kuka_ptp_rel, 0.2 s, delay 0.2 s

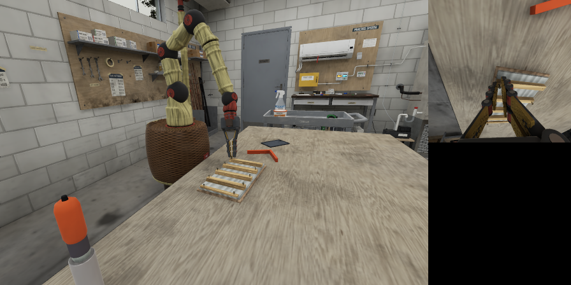R joints 5 -12 60 111 -69 22 139, 414 -134 810, 17 -38 -91, 97 21 10, 8. Torso joints 165. Base. Camera 716 -967 1141, -41 86 -29, 91 42 -3

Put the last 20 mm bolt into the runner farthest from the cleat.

PTP_REL {A1 -0.07, A2 -0.12, A3 -0.97, A4 0.75, A5 0.79, A6 0.14, A7 -0.78}
GRIP(21.0)
